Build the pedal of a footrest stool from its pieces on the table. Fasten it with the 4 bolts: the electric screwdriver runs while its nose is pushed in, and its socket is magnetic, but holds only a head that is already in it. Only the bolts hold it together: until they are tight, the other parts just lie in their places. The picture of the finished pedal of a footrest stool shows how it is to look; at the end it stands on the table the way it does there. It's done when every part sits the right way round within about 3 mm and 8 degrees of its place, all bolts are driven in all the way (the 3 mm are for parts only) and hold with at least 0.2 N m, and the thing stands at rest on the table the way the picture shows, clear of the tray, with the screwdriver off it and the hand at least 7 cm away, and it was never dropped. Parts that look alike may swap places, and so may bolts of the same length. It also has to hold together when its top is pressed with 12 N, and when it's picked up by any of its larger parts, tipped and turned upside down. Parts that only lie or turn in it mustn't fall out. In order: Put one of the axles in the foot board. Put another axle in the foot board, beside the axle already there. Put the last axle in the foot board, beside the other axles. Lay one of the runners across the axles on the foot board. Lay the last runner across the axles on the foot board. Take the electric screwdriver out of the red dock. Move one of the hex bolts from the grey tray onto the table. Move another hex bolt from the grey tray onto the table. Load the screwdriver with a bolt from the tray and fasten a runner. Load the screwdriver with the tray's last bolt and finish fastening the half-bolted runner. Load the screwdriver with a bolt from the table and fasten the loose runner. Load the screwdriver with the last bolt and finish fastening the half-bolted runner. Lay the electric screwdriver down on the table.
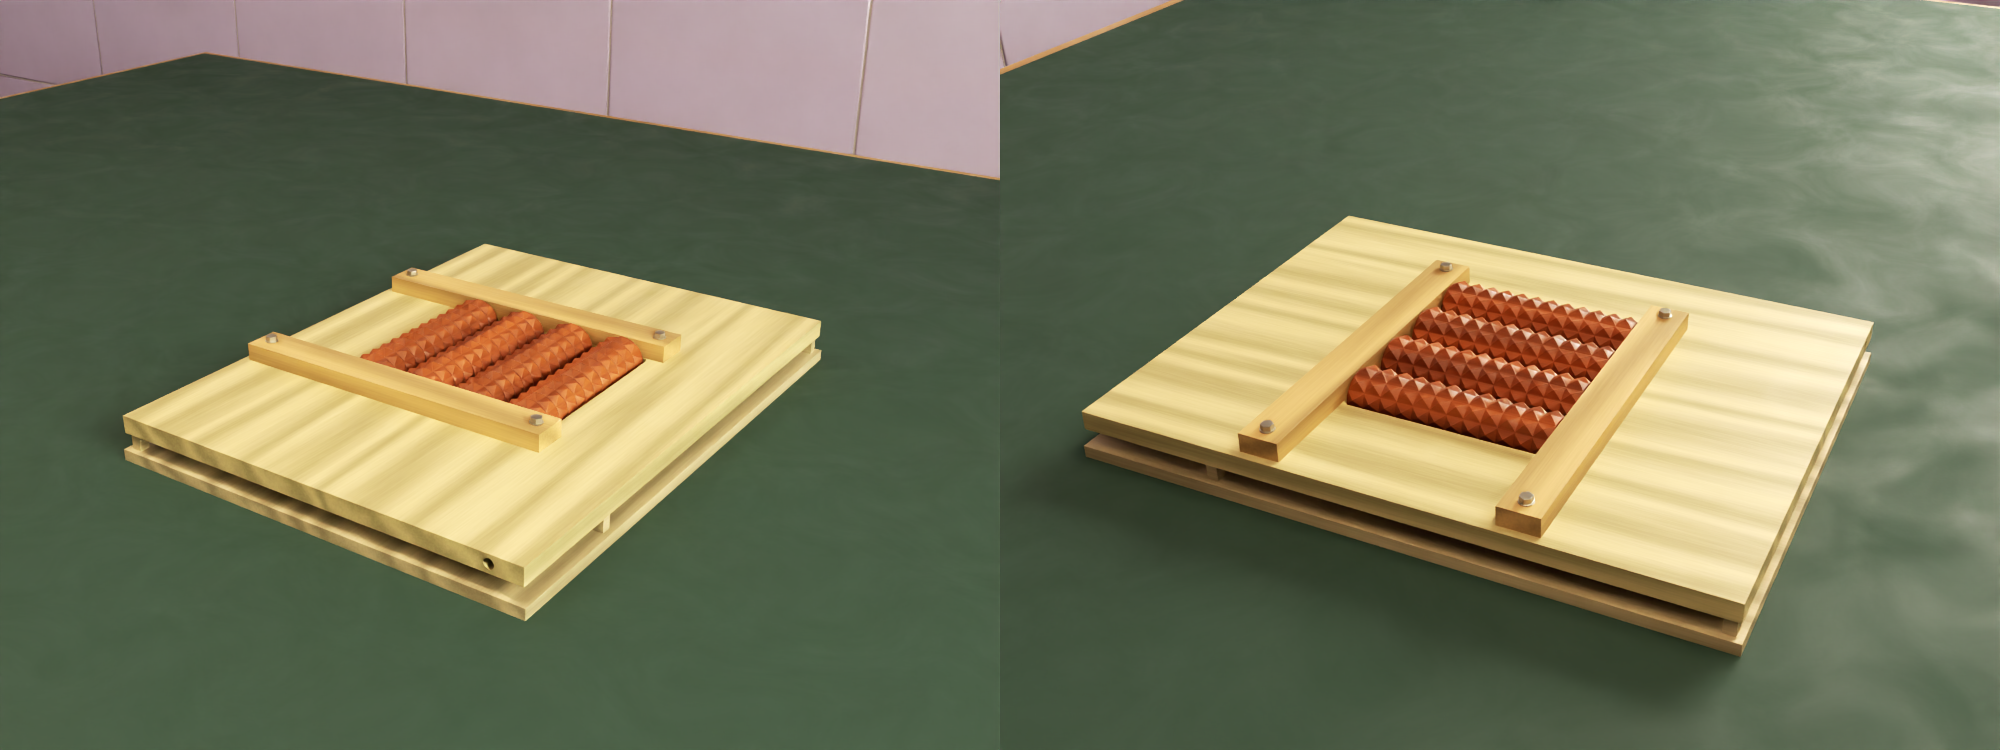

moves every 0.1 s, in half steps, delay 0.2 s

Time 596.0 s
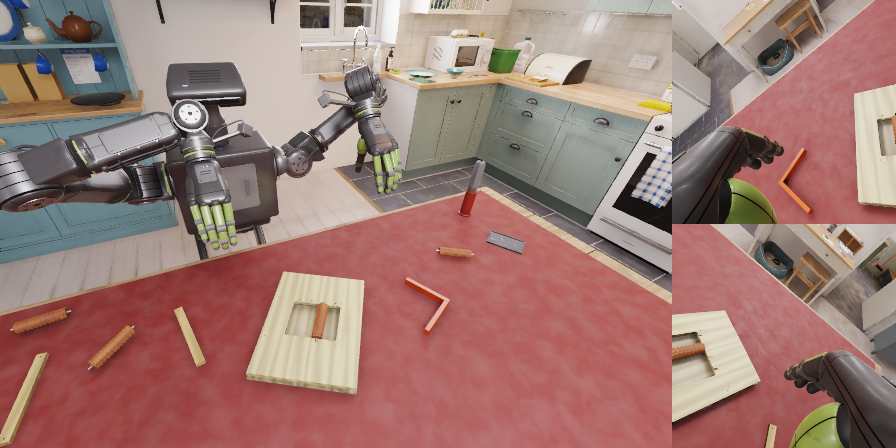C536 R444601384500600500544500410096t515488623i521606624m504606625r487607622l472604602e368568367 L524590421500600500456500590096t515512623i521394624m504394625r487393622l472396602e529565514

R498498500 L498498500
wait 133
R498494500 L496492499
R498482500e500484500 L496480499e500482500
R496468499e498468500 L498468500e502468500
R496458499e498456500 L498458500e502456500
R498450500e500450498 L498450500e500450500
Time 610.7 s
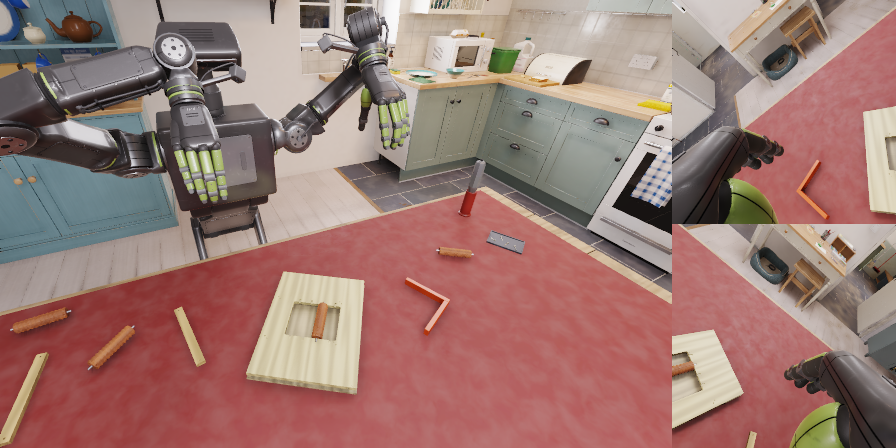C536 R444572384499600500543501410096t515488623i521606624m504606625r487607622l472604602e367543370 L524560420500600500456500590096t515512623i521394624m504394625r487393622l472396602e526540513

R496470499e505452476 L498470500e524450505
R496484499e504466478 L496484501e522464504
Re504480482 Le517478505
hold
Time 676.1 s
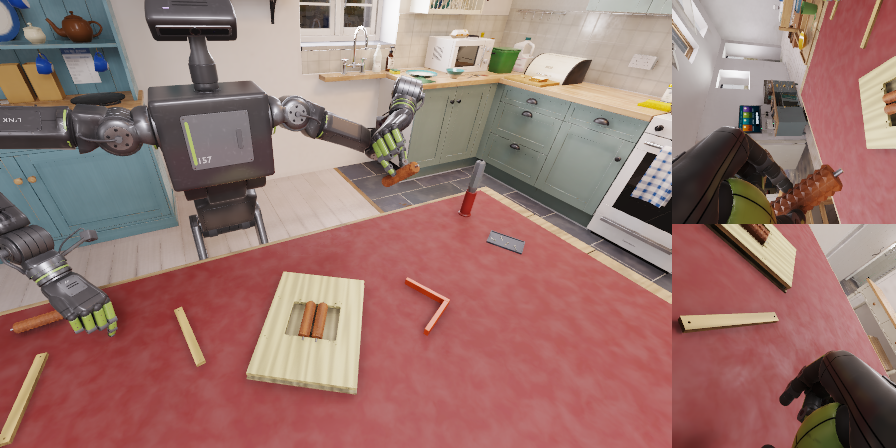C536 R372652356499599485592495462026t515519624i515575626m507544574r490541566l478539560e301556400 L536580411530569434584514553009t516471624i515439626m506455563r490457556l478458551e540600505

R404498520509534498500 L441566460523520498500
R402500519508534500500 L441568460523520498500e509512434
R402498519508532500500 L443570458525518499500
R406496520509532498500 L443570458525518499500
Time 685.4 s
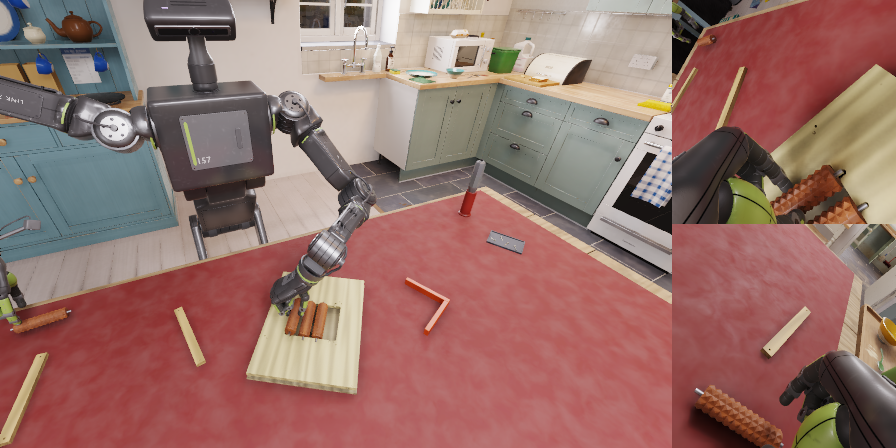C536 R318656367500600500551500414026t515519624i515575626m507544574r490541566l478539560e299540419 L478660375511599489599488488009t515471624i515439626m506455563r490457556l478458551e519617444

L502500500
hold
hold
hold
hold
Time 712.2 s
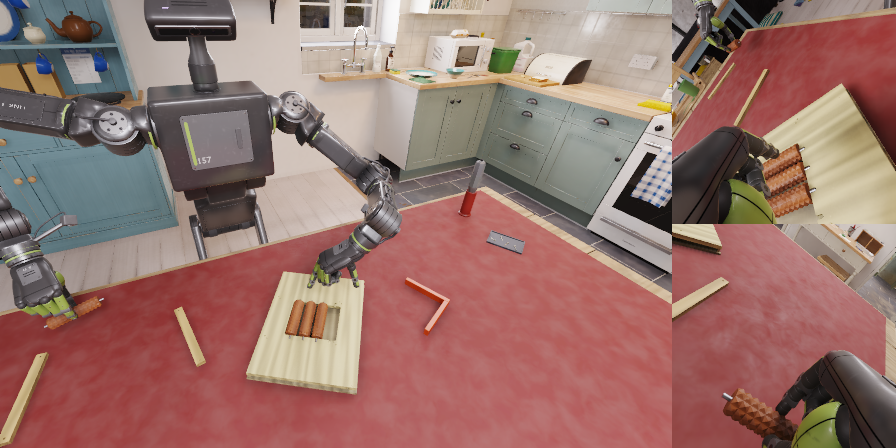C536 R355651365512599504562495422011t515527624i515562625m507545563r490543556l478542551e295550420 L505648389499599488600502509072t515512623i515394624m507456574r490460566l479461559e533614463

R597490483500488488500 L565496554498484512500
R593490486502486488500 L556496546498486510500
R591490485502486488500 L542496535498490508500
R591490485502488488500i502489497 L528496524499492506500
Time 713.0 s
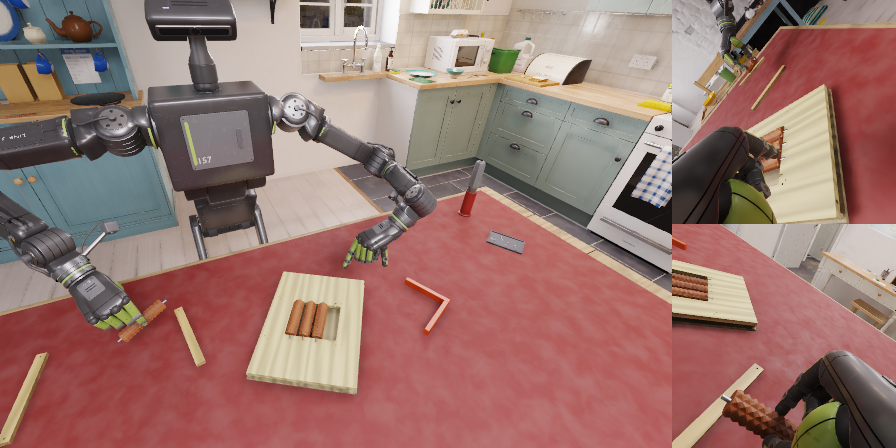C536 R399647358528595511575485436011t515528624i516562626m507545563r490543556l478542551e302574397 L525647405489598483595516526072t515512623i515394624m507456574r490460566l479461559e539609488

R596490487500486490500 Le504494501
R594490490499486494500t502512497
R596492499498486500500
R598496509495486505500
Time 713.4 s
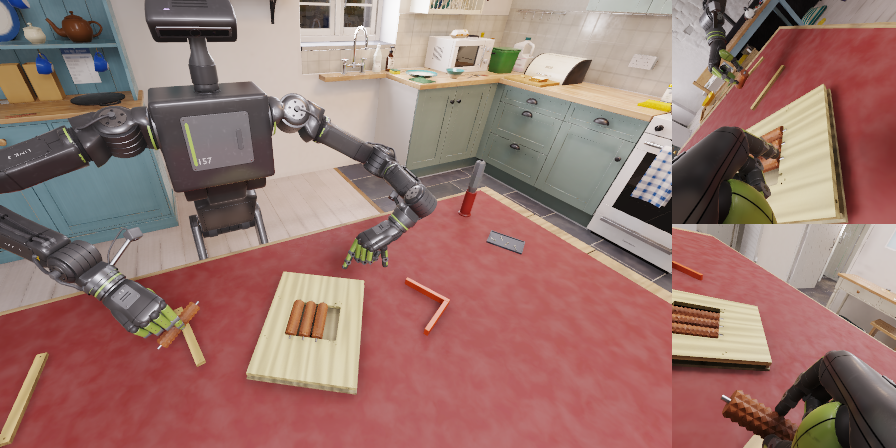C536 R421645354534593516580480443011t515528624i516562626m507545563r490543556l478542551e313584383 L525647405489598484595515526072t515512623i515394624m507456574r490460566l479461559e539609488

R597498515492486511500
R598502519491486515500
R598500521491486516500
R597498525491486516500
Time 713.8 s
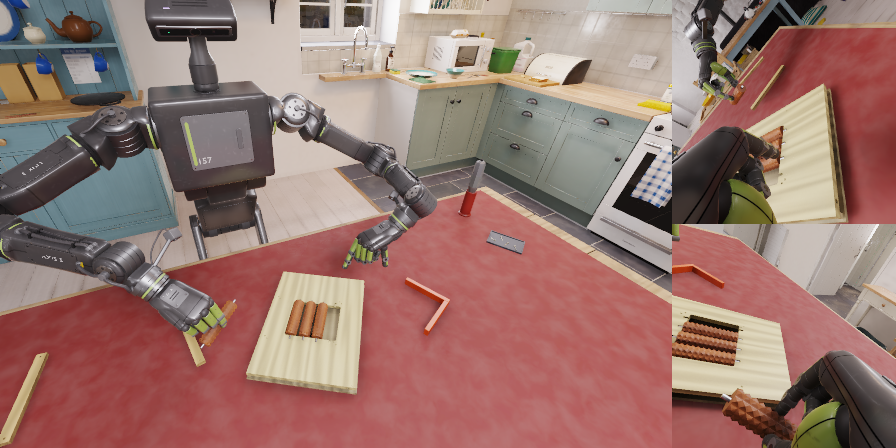C536 R440645356528595516586483452011t516528624i516562626m507545563r490543556l478542551e331592371 L525647405489598484595515526072t515512623i515394624m507456574r490460566l479461559e539608488

R597500525491486516500
R597500525491486516500
R597498525491484515500
R595500523491484515500e622484494
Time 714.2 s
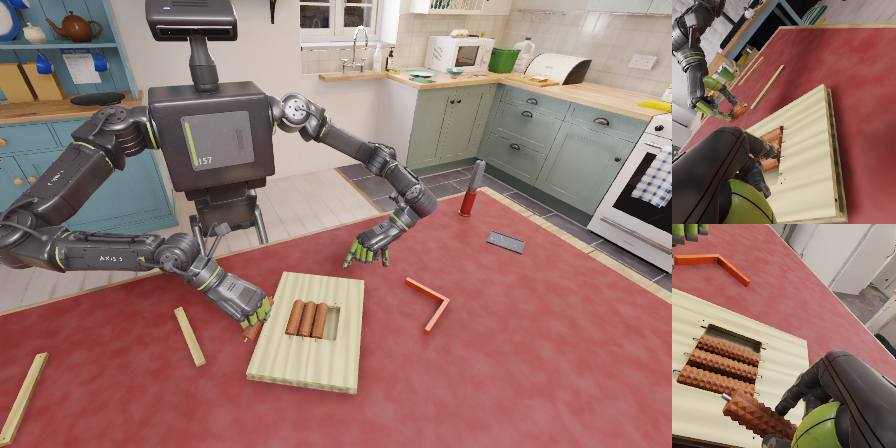C536 R464646361512599512593493464011t516528624i516562626m507545563r490543556l478542551e355596363 L525647405489598484595515526072t515512623i515394624m507456574r490460566l479461559e539608488

R595500523489486516500
R595500523489486516500
R591504522491486515500
R586506521491488513500
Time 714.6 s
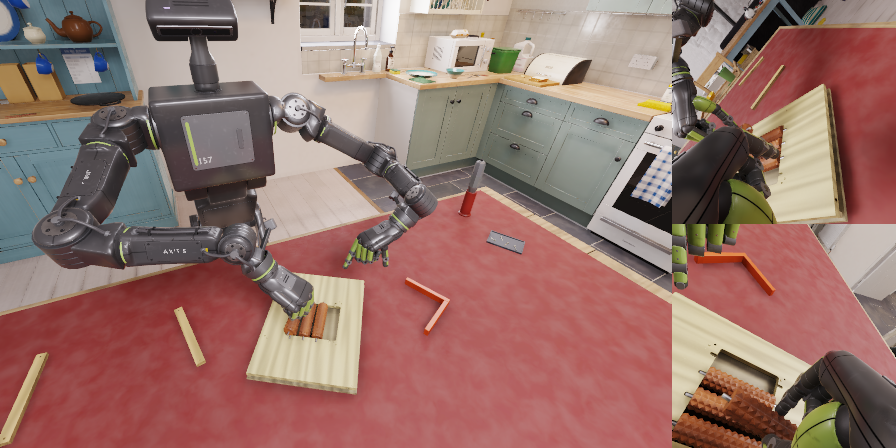C536 R482647365500600506597501474011t516528624i516562626m507545563r490543556l478542551e382593361 L525647405489598484595515526072t515512623i515394624m507456574r490460566l479461559e539608488

R566512519494490511500
R544518515495492507500
R523518509
R507516504
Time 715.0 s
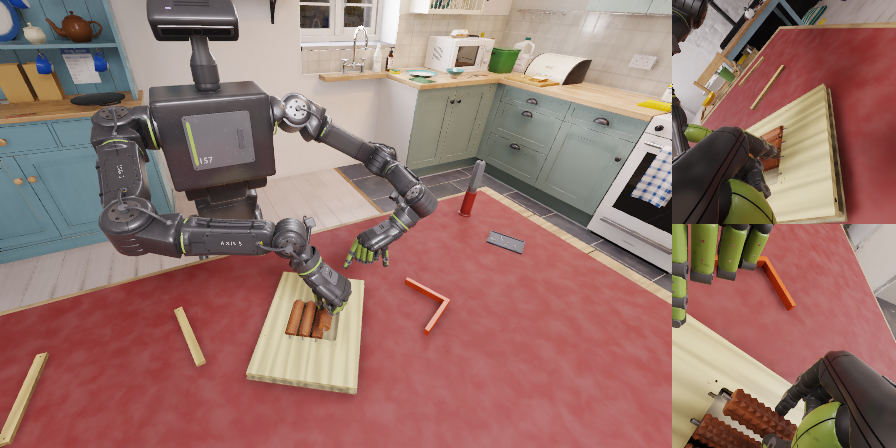C536 R501649370489599500598511484011t516528624i516562626m507545563r490543556l478542551e406591369 L525647406489598484595515526072t515512623i515394624m507456574r490460566l479461559e539608488

R498508500
hold
hold
R498498502
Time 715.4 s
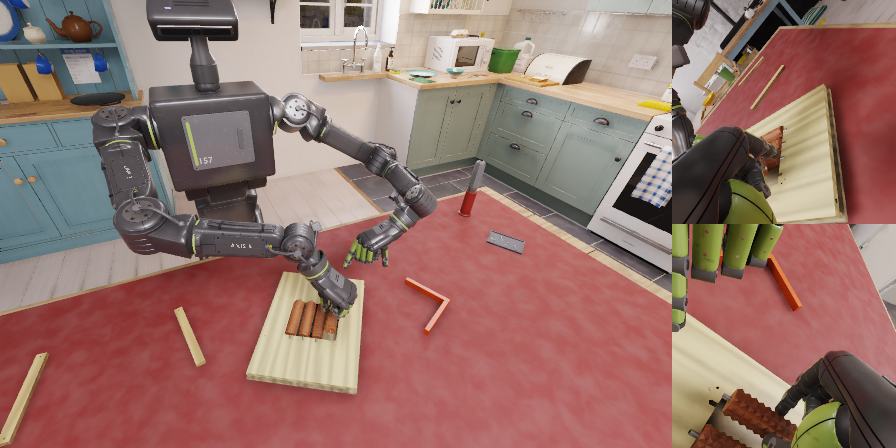C536 R504653370487599499598512485011t516528624i516562626m507545563r490543556l478542551e410593371 L525647405489598484595515526072t515512623i515394624m507456574r490460566l479461559e539608488

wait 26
R498500502
R498504502500498500500
R498508502
R496508501
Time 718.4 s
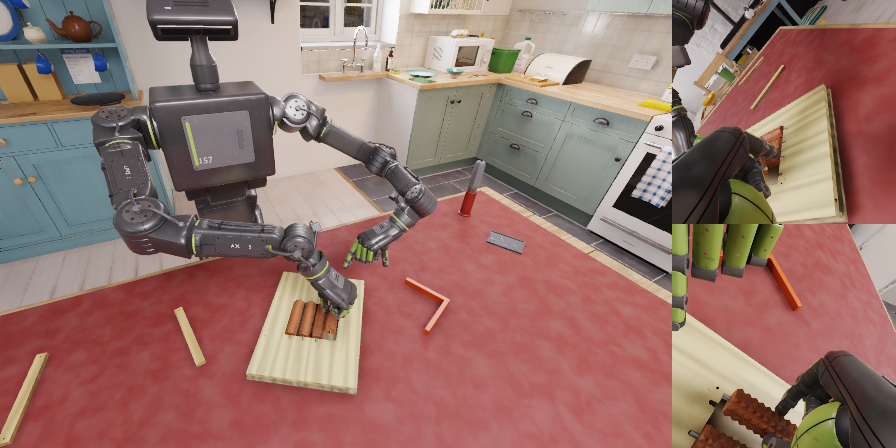C536 R504653370488599499598512485011t516528624i516562626m507545563r490543556l478542551e410593371 L525647405489598483595515526072t515512623i515394624m507456574r490460566l479461559e539608488

R496506501498498500500
R496504499
R498504502498500500500
R498508502494500501500e507496504
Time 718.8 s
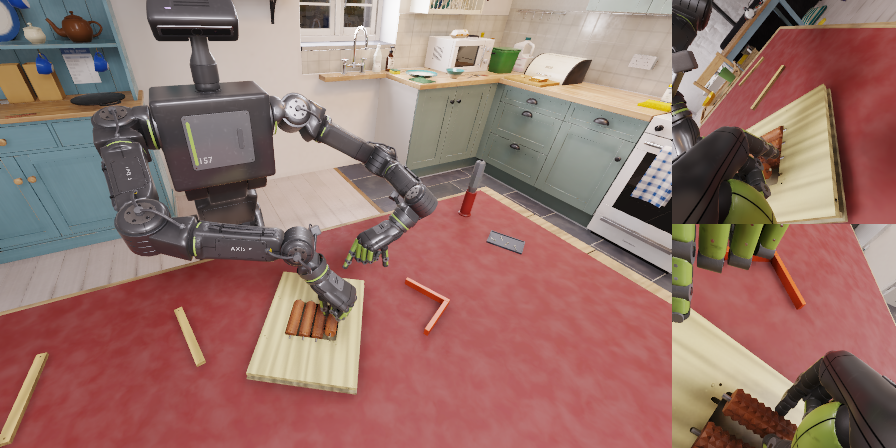C536 R504655370488599498598512487011t516528624i516562626m507545563r490543556l478542551e410594372 L525647405489598483595515526072t515512623i515394624m507456574r490460566l479461559e539608488

R497510504492500500500
R497508504492500500500
R497506504494500501500
R497504505496500501500
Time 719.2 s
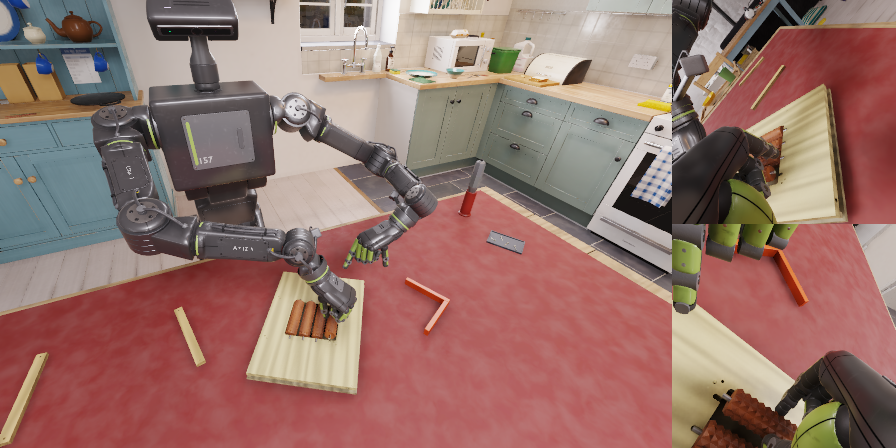C536 R504658370487599494598512486011t516528624i516562626m507545563r490543556l478542551e411594372 L525647405489598483595515526072t515512623i515394624m507456574r490460566l479461559e539608488

R497502505
R499502506502500500500
R499502504506500499500
R498500502509500498500
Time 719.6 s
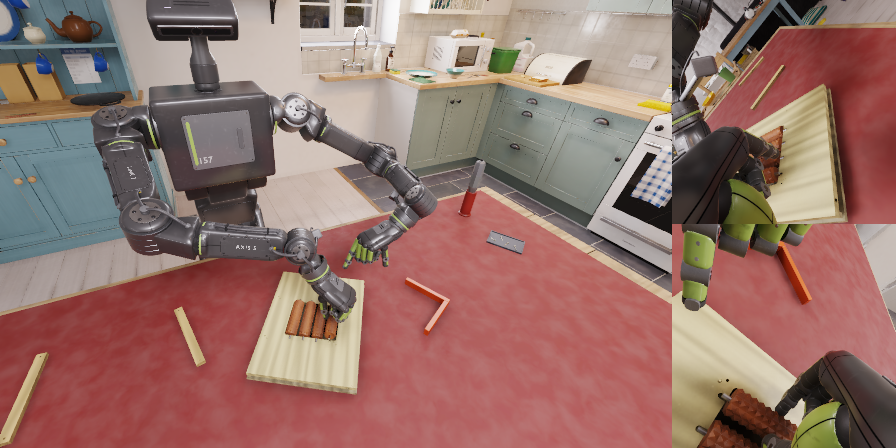C536 R504659371486599491598512486011t516528624i516562626m507545563r490543556l478542551e411594373 L525647405489598484595515526072t515512623i515394624m507456574r490460566l479461559e539608488

R496502499507500497500
R496502499506500499500
R498500500
hold
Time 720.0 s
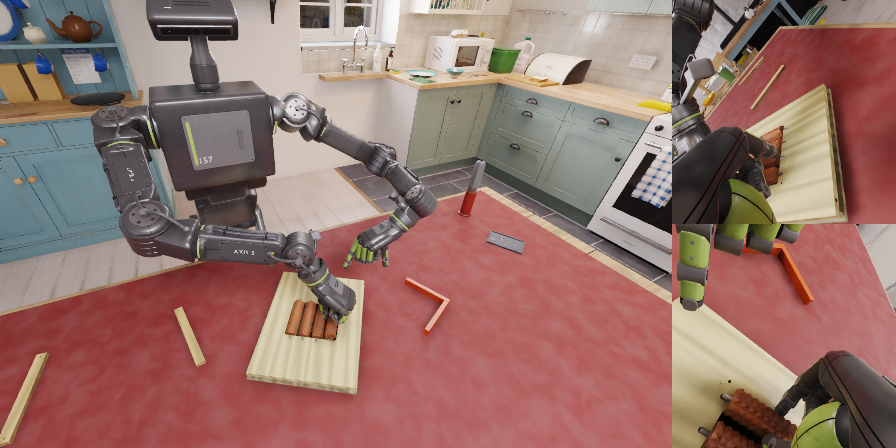C536 R504660371487599497598512486011t516528624i516562626m507545563r490543556l478542551e411596373 L525647405489598484595515526072t515512623i515394624m507456574r490460566l479461559e539608488

hold
hold
hold
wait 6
R498500502502500498500
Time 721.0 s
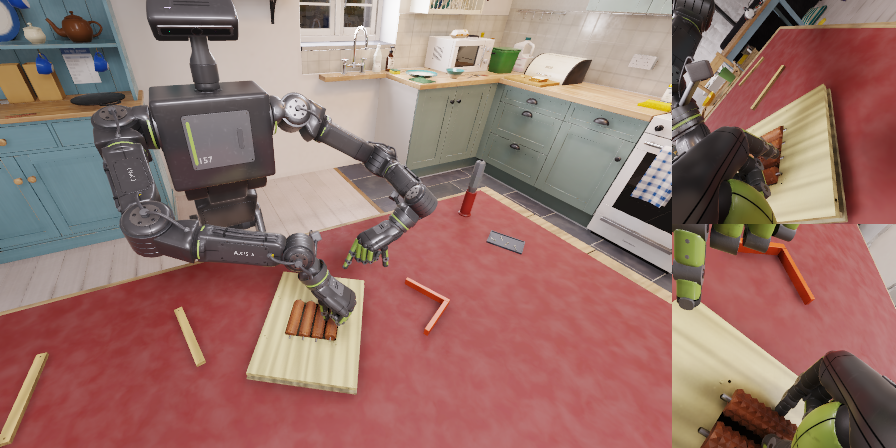C536 R504660371487599498598512486011t516528624i516562626m507545563r490543556l478542551e411596373 L525647405489598484595515526072t515512623i515394624m507456574r490460566l479461559e539608488

R496502499
R496504499502500500500
R496506499502500500500t502512497
R496496501
R496496501t502512497
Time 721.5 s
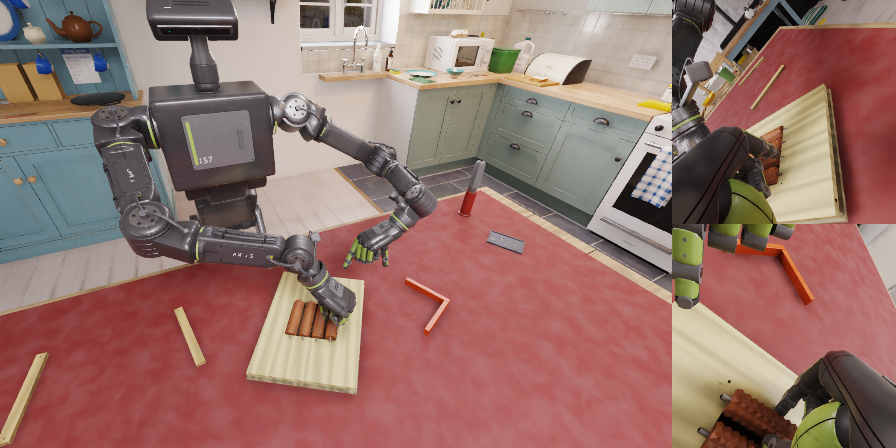C536 R504661371488599499598512487010t516528624i516561626m507545563r490543556l478542551e411597373 L525647405489598483595515526072t515512623i515394624m507456574r490460566l479461559e539608488

hold
hold
hold
hold
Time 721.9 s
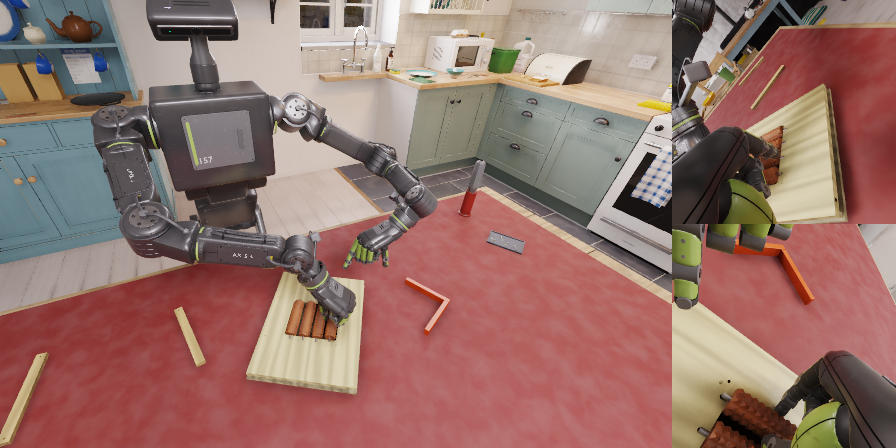C536 R504661371488599500598512487011t516528624i516561626m507545563r490543556l478542551e411597373 L525647405489598484595515526072t515512623i515394624m507456574r490460566l479461559e539608488

R498498502t501506499i501494499
Rt499500500i500499500
Rt500498500i500502500
Rt500496500i500504500
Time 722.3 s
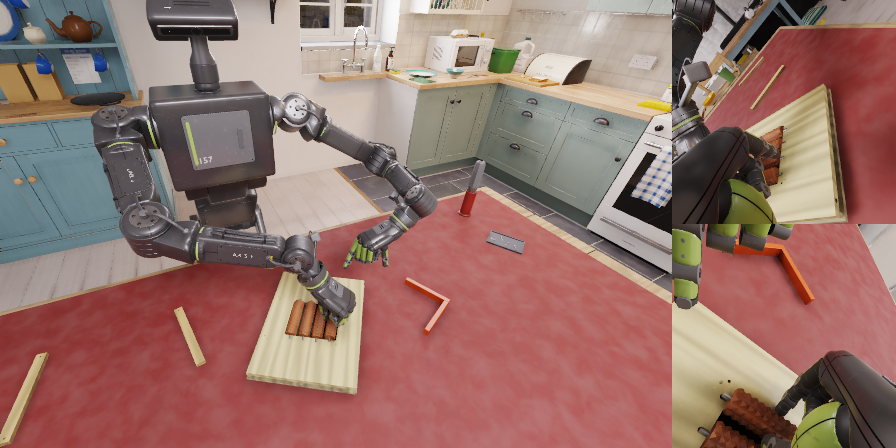C536 R504661371488599500598512487011t516527624i516562626m507545563r490543556l478542551e411597373 L525647405489598483595515526072t515512623i515394624m507456574r490460566l479461559e539608488

Rt500495500i500508500m500500502r500499502l500499501
Ri499509499m500497504r500500504l501497503
Rt499495500i499508499m499498507r500499504l501498505
Rt499495500m499499507
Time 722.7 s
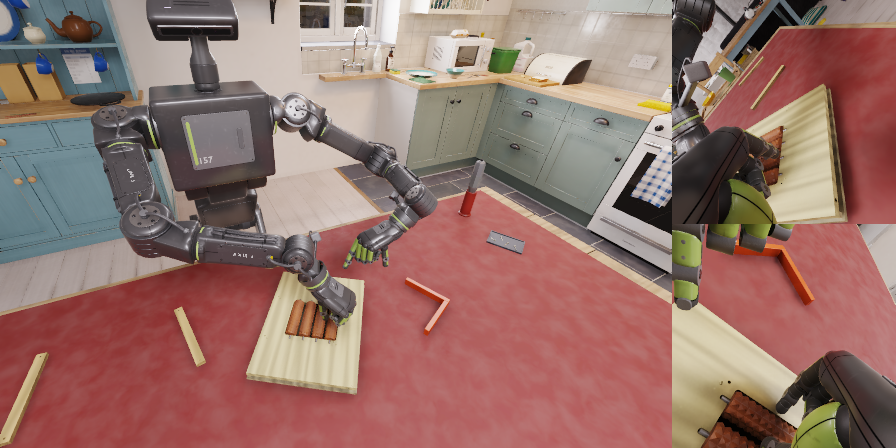C536 R504660371488599500598512487016t516525624i516566626m507545564r490542557l478541551e411597373 L525647405489598484595515526072t515512623i515394624m507456574r490460566l479461559e539608488

R496496501t499493500i500501500m500500506r500497504l500500502
R496492501t499500500m500501505r500498506l500500504
R496486501t500506500i501495500m500501501r500499503l500500503
R498478500t500511499i501490499m500500497r500501498l500501499
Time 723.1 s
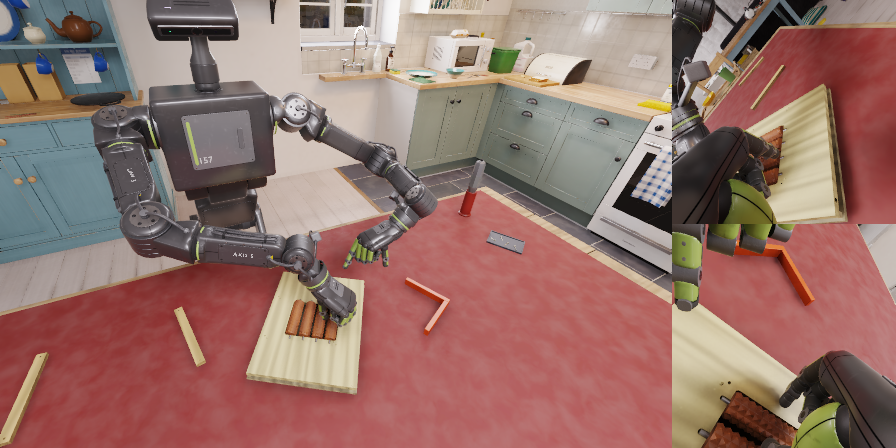C536 R504660371488599500598512487019t515524623i515572625m506543572r490540562l479539556e411597373 L525647405489598483595515526072t515512623i515394624m507456574r490460566l479461559e539608488

R495470497t501511498i501490498r500500497l501501497
R487466493t500494501i499503501m500500502r500500502l500500502
R480466488m500500502r500500502l500500502
R474466485502500500500m500500502r500500502l500500502
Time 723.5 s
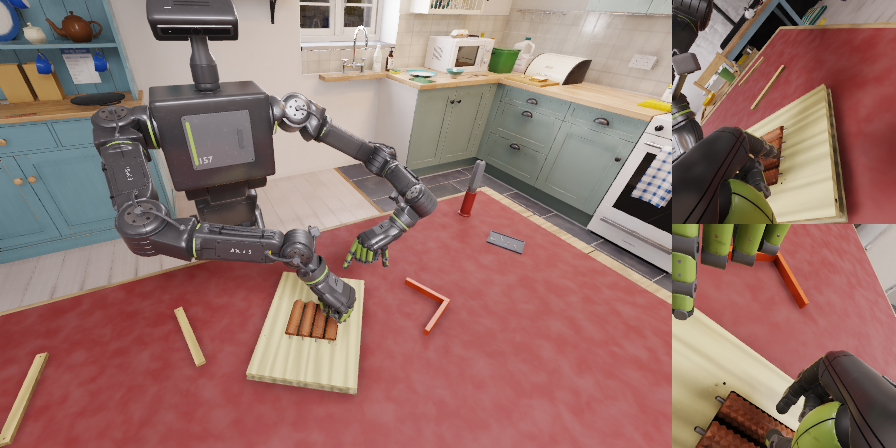C536 R503656370487599500598512487004t516534622i516563624m506543570r490540562l479540556e410595372 L525647405489598483595515526072t515512623i515394624m507456574r490460566l479461559e539608488

R476472485m500501502r500500501l500500501
R484482489
R489490496r500500501
hold
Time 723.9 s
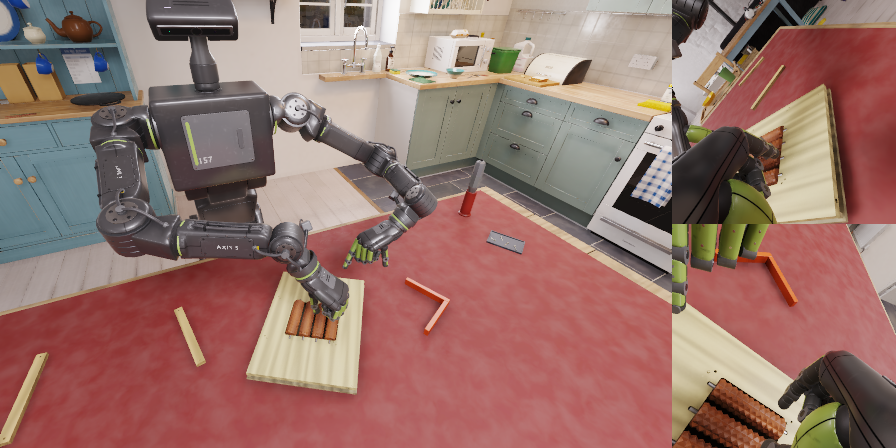C536 R499650367488599500598512487019t515523624i515571626m506543573r490540565l478540559e405592368 L525647405489598483595515526072t515512623i515394624m507456574r490460566l479461559e539608488

hold
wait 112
R495496497500502500500 L492498498t500488502i500506502
R478494486502508502500 L471498492502498498500t500484500i500512502
R460490474505514507500 L446500483502494498500t500485497i500512501
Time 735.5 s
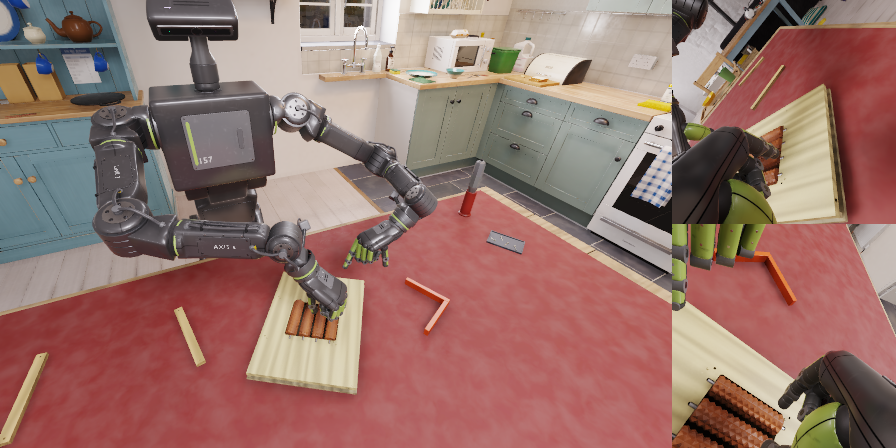C536 R498649367487599500598513487020t515523624i515571626m506544574r490540566l478539559e404591368 L525647405489598483595515526072t515512623i515394624m507456574r490460566l479461559e539608488

R444488462506520511500e471484482 L424502473502492498500t500489492i500511497
R434488454507524514500 L409504468504492499500t501488484i500510490
R426488451507526514500 L403502464505490497500t501490486i501513482
R424486450507526516500 L403500464505490497500t501489490i502511485
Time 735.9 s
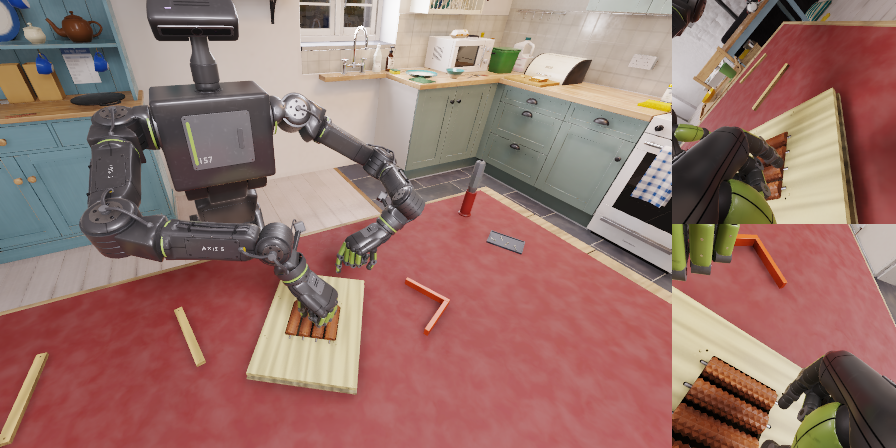C536 R491648362483598504596518477020t515523624i515571626m506544574r490540566l478539559e399590365 L515648402490598485594514530046t515494621i515409625m507456574r490460566l479461559e538611486

R425486448509526516500 L401500466504490499500t500496496i502509492
R427486449509526516500e466480487 L403500466504490499500t500496499i500503499
R432488454507524514500 L400500468504490499500i500502500
R444490462506520511500 L400498468504490499500t501492498i501507497m500500498r500500498l500499498
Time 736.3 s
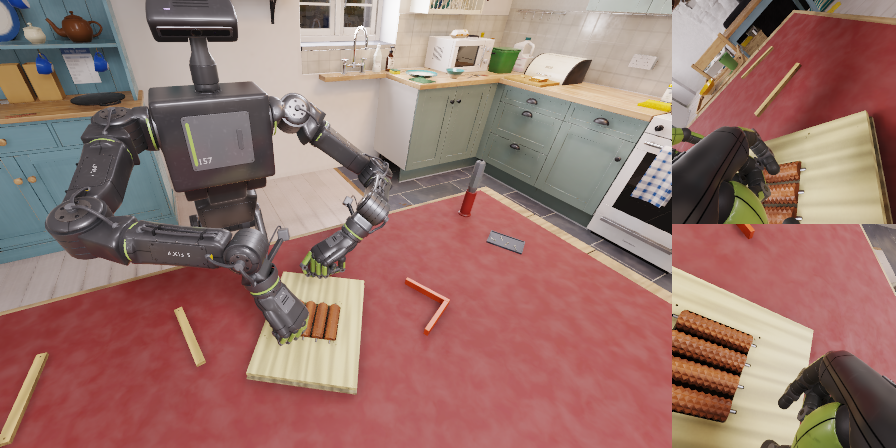C536 R474645351474595515587530461020t515523624i515571626m506544574r490540566l478539559e390587361 L494648394493599488592511537026t516481607i517424607m507456574r490460566l479461559e534617477

R460494474504514509500 L400498468504490499500t501486496i502514495m500500497r500500497l501500497
R474496485501508504500 L400500468503490496500t502484495i503515494m500500497r500500497l501499497
R487496493500504502500 L400504468503490496500t500505502i499495503m500500502r500500502l500500502
L400504468504490499500m500500502r500500502l500500502
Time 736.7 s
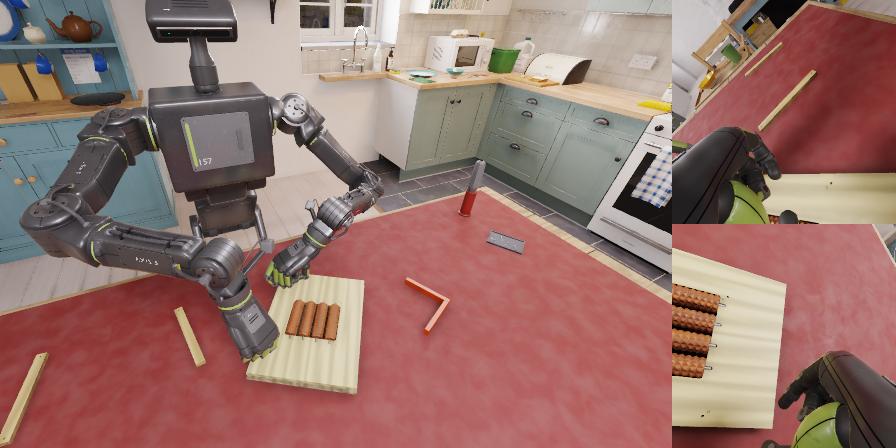C536 R463643343469592523577539450020t515523624i515571626m506544574r490540566l478539559e384584359 L475649387494600492590509544018t517476605i517430606m507456573r490460565l479461558e526623464

R500498502 L400506468504490499500r500500502
L398504468504490499500m500500501r500500501l500500501
L400502468504490499500
L404502469503490496500
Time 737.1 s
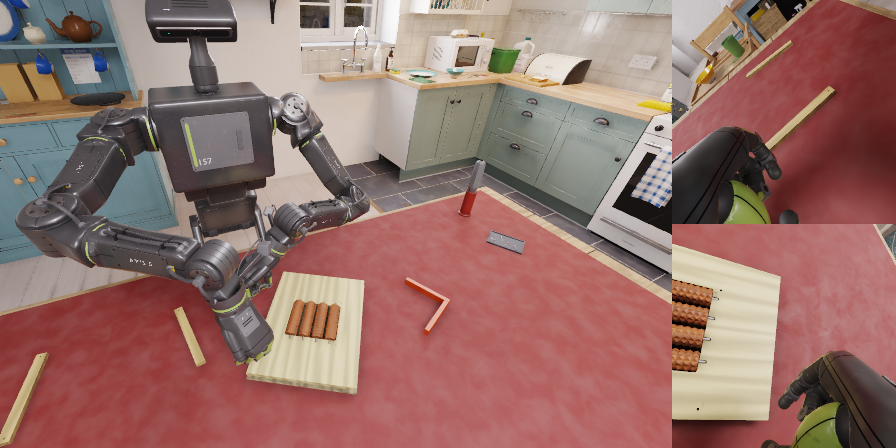C536 R461643341468591525575540448020t515523624i515571626m506544574r490540566l478539559e383584359 L453650380497600495586505551018t517476606i517430607m507456574r490460565l479461559e514627449

L406504469503490496500
L414510473502490498500
L433516479502494500500
L456520487500496500500
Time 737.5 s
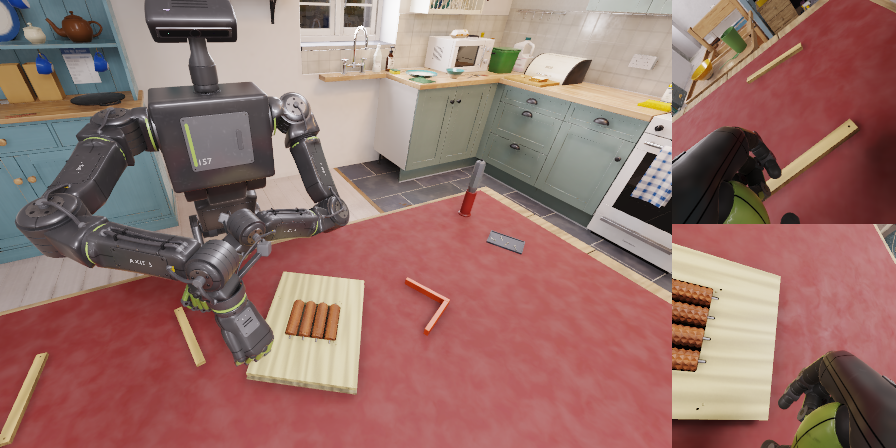C536 R460643341468591525575540448020t515523624i515571626m506544574r490540566l478539559e383584359 L429652371499600499581501558021t517478607i517428608m507456574r490460566l479461559e498628436

L478520496
L494516501
hold
L502502502
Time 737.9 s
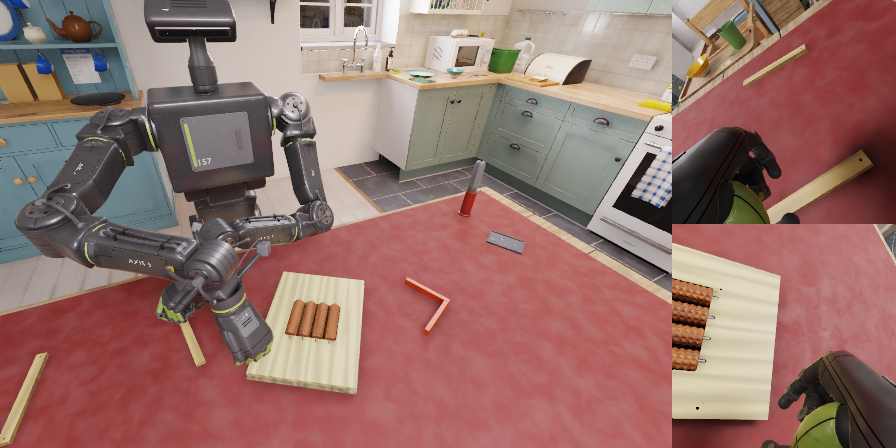C536 R460643341468592525576540448020t515523624i515571626m506544574r490540566l478539559e383584359 L418656368500600501579499561021t517478607i517428608m507456574r490460566l479461559e488628432

hold
hold
hold
hold
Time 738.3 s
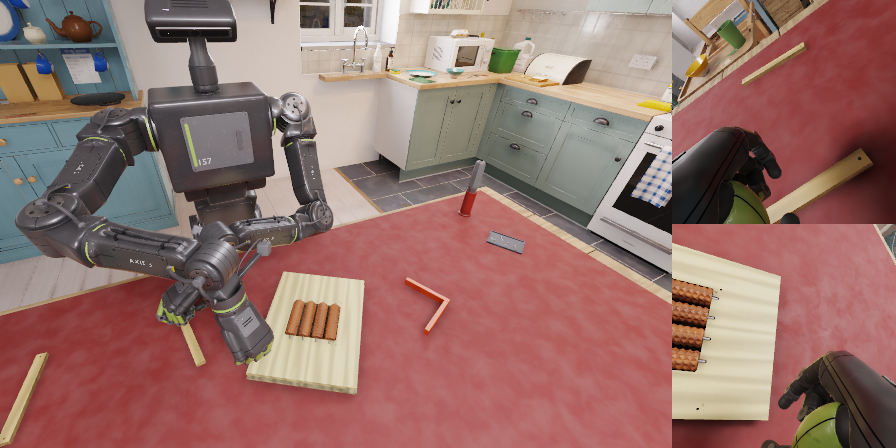C536 R460643341468592525576540448020t515523624i515571626m506544574r490540566l478539559e383584359 L417657367500600500579500561021t517478607i517428608m507456574r490460566l479461559e488629433

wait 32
L492506509
L482516517t500499500i500502500
L473526523t500497499i500503499m500500499
L469530524t500494498i501505498m500500497r500500498l500500498e485508513
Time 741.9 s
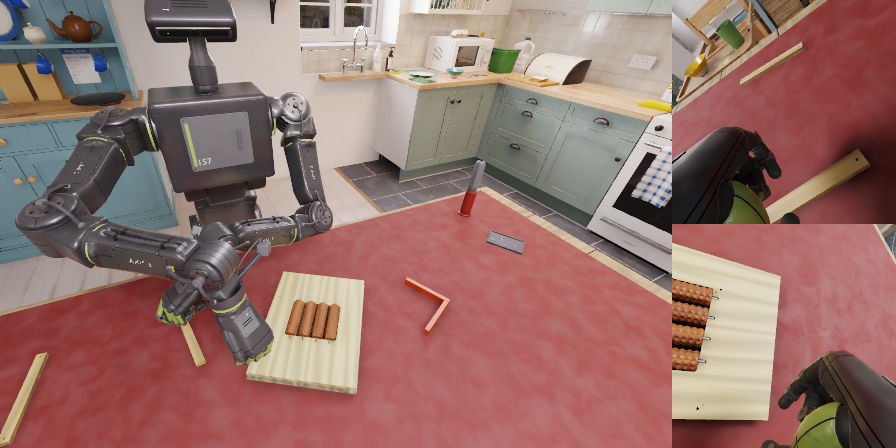C536 R460643341468591525576540448020t515523624i515571626m506544574r490540566l478539559e383584359 L417658368500600500579500561021t517478607i517428608m507456574r490460566l479461559e488629433

L469534524t500499500i500499500m499500500r500500501l500500501e495500505
L476534518i500499501m500500501r500500501l500500501
L487532512t500503501m500500502
L492522509
